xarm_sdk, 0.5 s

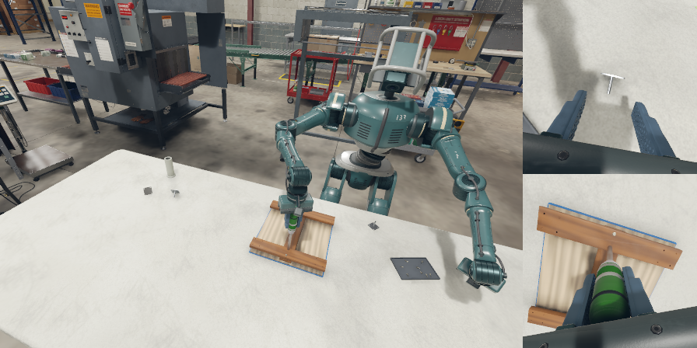R 602 -245 932, 1 0 -100, 50 -87 0, 31. L 492 402 827, -60 36 -72, 51 86 0, 56. Base. Camera 1264 -148 1595, -78 -27 -56, -35 94 4
right.set_servo_cartesian([601.8, -244.9, 932.5, 179.7, -0.8, 30.0])
right.set_gripper_position(239)
left.set_servo_cartesian([492.2, 402.1, 827.2, -179.9, -44.3, 149.2])
left.set_gripper_position(430)
base.move(0.0, 0.0, 0.0)

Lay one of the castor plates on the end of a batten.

right.set_servo_cartesian([600.7, -245.6, 958.9, 179.9, -0.8, 30.0])
right.set_gripper_position(0)
left.set_servo_cartesian([492.8, 401.9, 826.6, -179.9, -44.3, 149.2])
base.move(0.0, -0.2, 0.0)
